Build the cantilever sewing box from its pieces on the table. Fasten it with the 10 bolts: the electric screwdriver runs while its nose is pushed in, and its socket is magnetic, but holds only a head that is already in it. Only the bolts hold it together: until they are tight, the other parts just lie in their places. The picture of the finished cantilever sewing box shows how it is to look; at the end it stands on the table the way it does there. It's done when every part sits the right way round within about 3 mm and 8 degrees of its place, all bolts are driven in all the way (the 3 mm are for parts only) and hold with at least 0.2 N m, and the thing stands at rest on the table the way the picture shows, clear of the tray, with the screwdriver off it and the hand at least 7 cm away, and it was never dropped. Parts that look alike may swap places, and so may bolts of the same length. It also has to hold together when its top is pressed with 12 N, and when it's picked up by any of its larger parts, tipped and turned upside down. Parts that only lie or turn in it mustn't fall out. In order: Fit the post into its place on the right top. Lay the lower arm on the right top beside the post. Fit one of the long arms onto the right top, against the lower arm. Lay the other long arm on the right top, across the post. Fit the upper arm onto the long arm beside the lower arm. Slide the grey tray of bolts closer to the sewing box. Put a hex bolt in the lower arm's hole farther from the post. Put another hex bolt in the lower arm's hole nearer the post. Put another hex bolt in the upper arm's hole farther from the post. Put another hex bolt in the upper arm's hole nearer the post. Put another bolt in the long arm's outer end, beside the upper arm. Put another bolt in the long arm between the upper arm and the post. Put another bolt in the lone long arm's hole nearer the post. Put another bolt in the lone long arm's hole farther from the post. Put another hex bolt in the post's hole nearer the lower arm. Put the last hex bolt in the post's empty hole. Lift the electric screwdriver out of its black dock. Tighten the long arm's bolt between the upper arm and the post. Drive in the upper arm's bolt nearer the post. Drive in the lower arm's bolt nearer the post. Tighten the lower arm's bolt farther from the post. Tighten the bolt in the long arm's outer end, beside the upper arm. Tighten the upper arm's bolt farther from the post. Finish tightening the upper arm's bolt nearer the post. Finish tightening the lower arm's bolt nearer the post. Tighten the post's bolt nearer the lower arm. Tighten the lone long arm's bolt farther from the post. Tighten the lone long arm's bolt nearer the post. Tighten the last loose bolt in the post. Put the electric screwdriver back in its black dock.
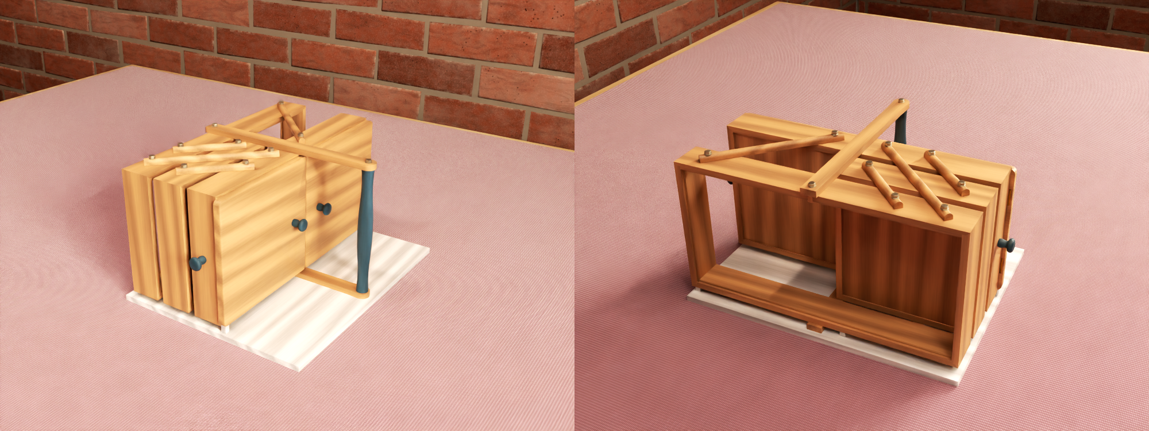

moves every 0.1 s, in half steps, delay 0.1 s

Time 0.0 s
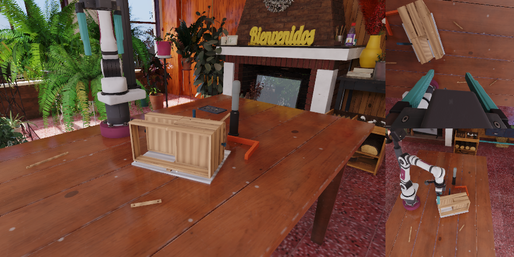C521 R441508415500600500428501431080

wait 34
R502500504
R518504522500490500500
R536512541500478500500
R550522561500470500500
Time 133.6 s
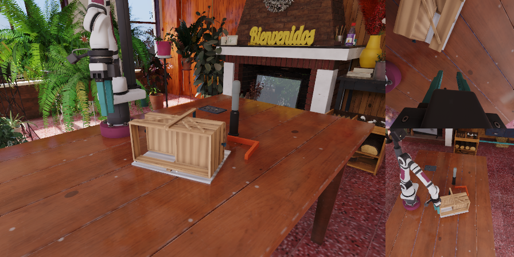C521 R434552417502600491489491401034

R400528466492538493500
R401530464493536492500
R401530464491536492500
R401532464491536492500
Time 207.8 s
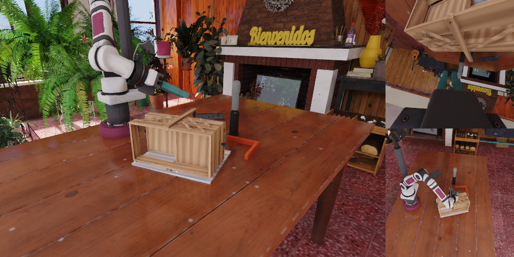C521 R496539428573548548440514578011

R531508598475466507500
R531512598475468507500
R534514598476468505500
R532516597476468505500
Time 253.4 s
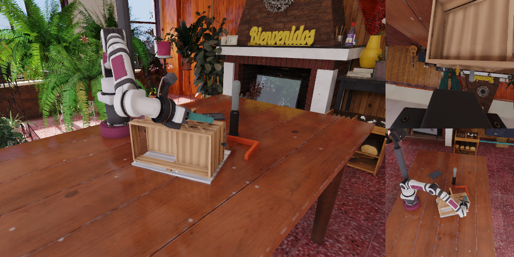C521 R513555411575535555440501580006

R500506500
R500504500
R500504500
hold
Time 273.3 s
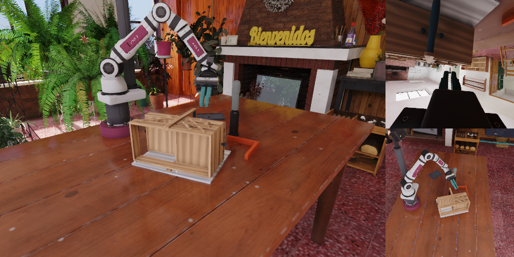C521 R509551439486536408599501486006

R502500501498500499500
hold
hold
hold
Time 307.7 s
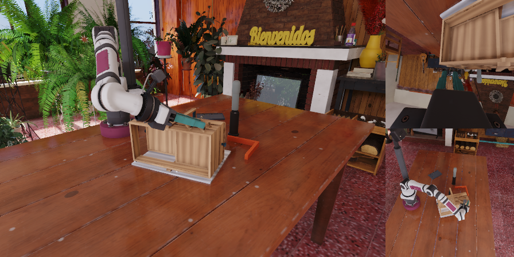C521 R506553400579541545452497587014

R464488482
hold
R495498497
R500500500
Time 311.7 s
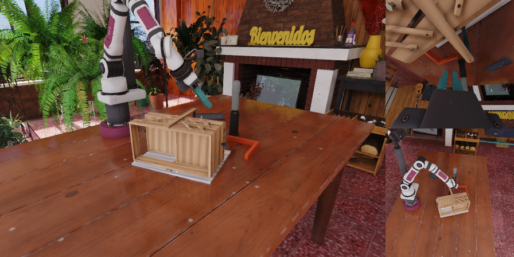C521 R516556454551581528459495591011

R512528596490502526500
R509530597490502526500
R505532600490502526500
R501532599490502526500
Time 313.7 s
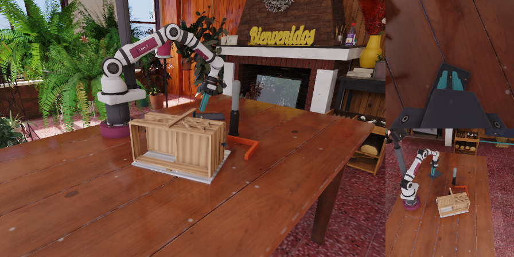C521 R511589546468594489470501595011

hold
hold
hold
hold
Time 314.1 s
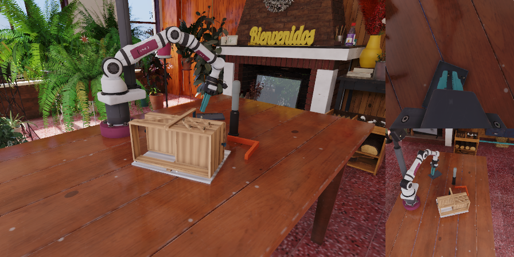C521 R512589547467594490471500596011

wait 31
R502502501499500502500
R506514501498498508500
R509528500495498513500
R505532498496500511500
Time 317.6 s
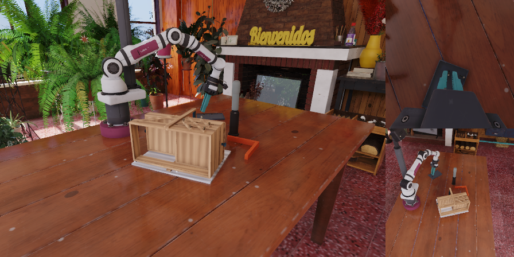C521 R512590547465593489470500595011

R502528501499500506500
R500520500
R500514500500500500500
hold
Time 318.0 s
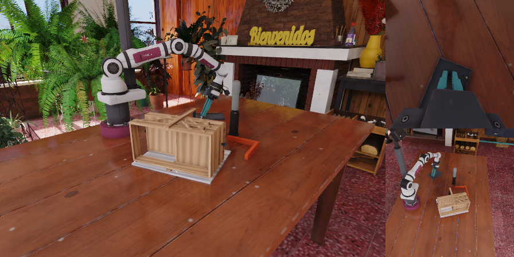C521 R513596547460591487470500595011

hold
R502502501500500500489
hold
hold
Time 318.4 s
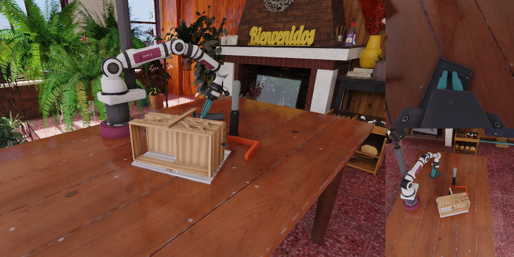C521 R513596547459590487470500595011

hold
hold
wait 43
R497486498
R492464493
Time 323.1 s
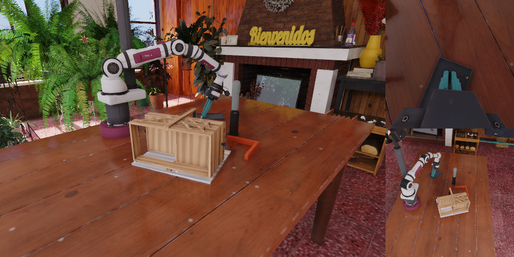C521 R513596547460591487470500595006

R483442477502500497500
R475430456502500492500
R477428436502500488500
R483430424504500484500
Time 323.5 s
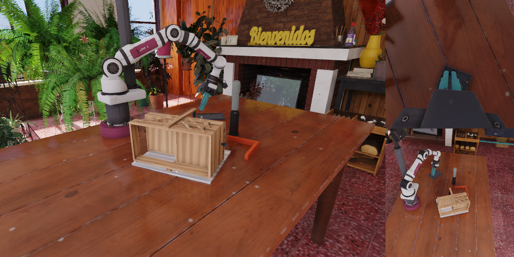C521 R510584541464593489470500595006

R490434416505502480500
R495440412506502478500
R499446409505500475500
R500448408505500475500
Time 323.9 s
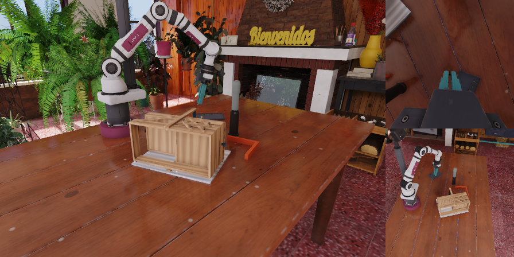C521 R508571524479598495471499596006

R497448404506502473500
R495450403507502472500
R492454401506502469500
R490456400506500469500
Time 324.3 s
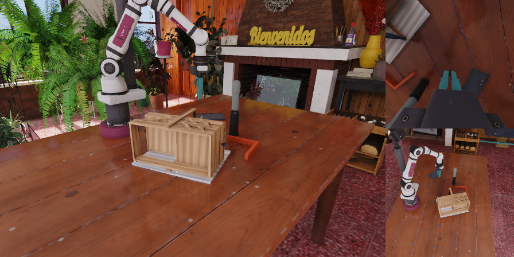C521 R507561504500600501472499596006

R487458401507502467500
R485460402507502467500
R481464404507502467500
R477466407506502469500
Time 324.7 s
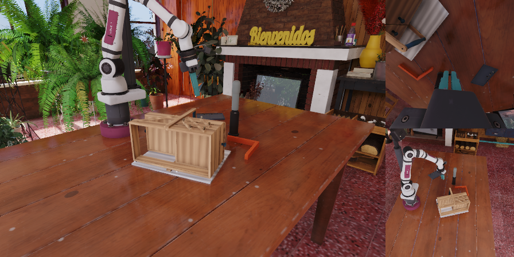C521 R505552484524597508473499596006

R476470413506502469500
R474476421505502471500
R471480421504502472500
R469480420506502473500
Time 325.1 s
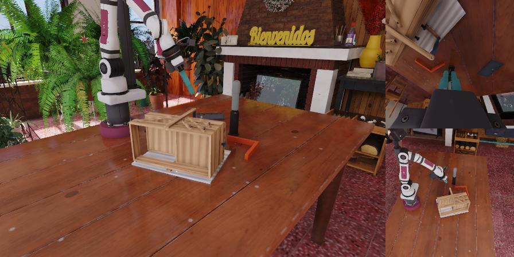C521 R499546467545588513474499596006

R468482419508502470500
R465486416507502467500
R462494409505502466500
R460502404506504465500
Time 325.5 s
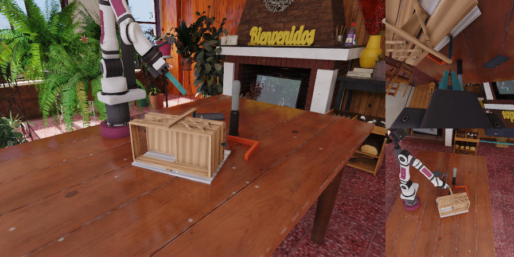C521 R492543450564575518474499597006

R469518404506504469500
R481534409506502473500
R497542429503502483500
R509542452500502491500
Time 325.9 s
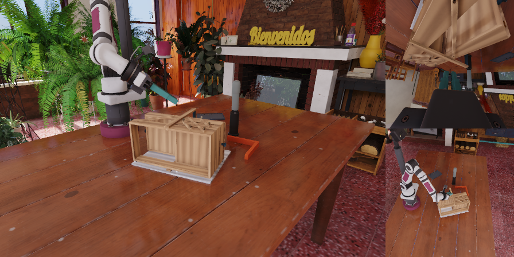C521 R487547431578558521475498597006

R509530475
hold
R501502498
hold
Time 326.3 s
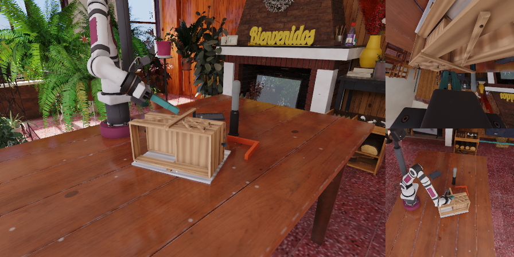C521 R488552427580557520476499597006

R501500498
hold
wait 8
R502500501
R516500504
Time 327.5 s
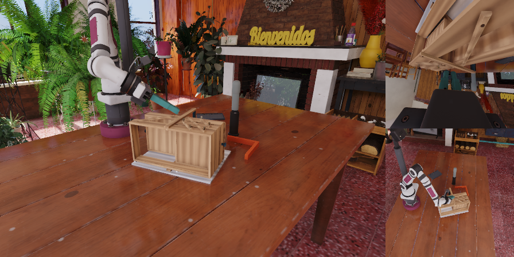C521 R488552427580557520476499597006

R535500508
R541500509498500499500
R536502509497500498500
R524506507
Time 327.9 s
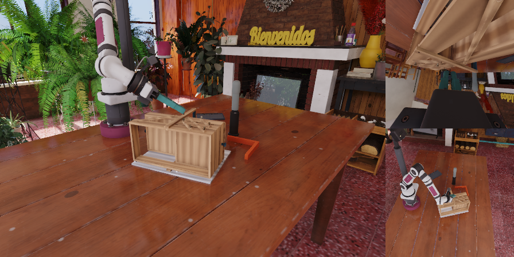C521 R494552428580557520476500597006

R513510505
R506510501
R502510501
R500508500
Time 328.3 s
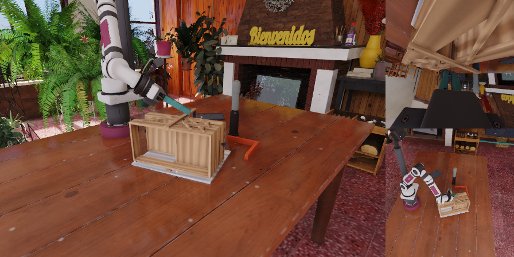C521 R498554429580557520476501597006

R500508500
R500506500
hold
hold
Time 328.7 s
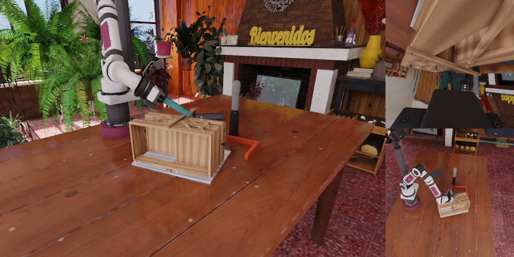C521 R498556429580557520476501597006

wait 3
R500502500
R500504500
R500504500
R500502500500500500515
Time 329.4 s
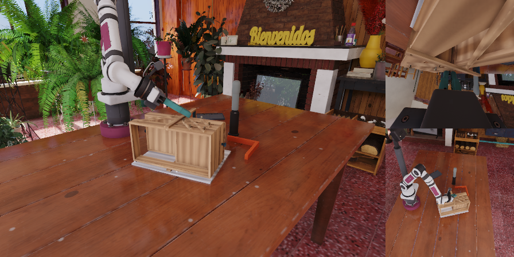C521 R498556429580557520476501597006

R500500500500500500508
R500500500
hold
R498496499
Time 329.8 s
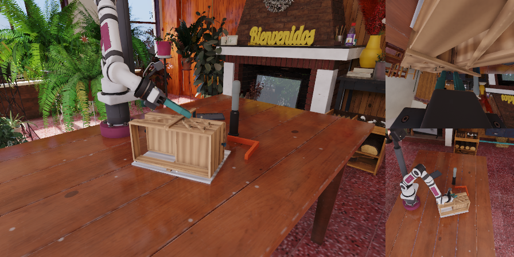C521 R498556429580557520476501597014

R489486499
R478476494
R462474490
R456478489
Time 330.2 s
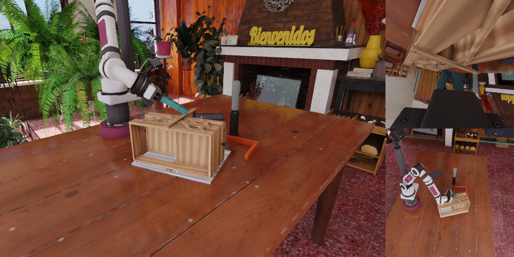C521 R494553428580557519476501597014

R472488493
hold
hold
hold
hold
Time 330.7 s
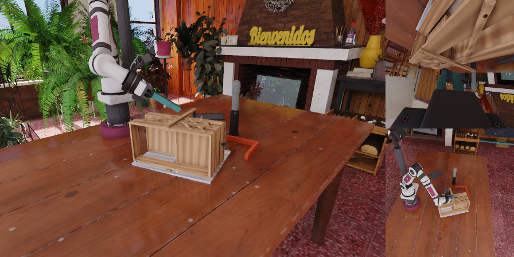C521 R489551427580557520476501597014

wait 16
R500498500
R505480507497494501500
R513462517493486501500
R523460529487476502500
R533468539483466502495
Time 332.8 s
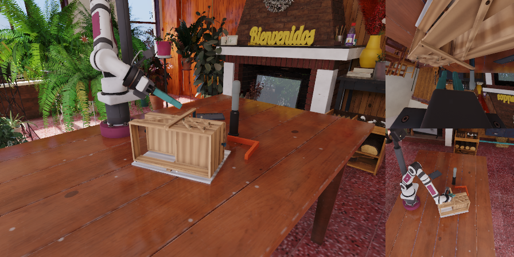C521 R491547429579558522471503596014

R539478552478454502500
R544486564474444501500
R545496571472438500505
R544502573470436499500
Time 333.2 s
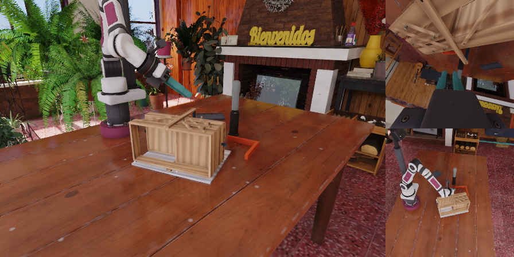C521 R499542439569564535443516581014

R541506574472436496500
R536508574473436494500
R533512572473436494500
R530514572474434492500
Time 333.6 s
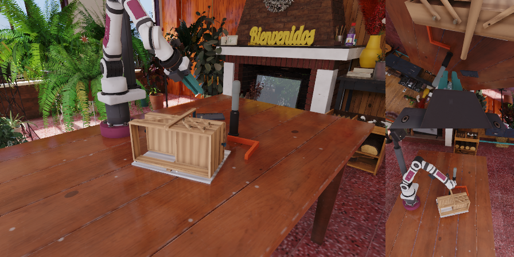C521 R507543455550572548415531542009

R528518571475434491500
R527518570478434490500
R525518569478434490500
R522520570479434488500
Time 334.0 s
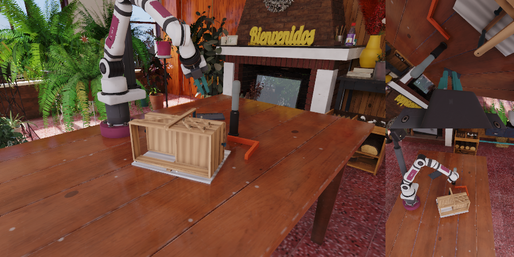C521 R513546470529579553408539493009

R520522571480436486500
R518522570480436486500
R516522569482434487500
R516524569483434486500
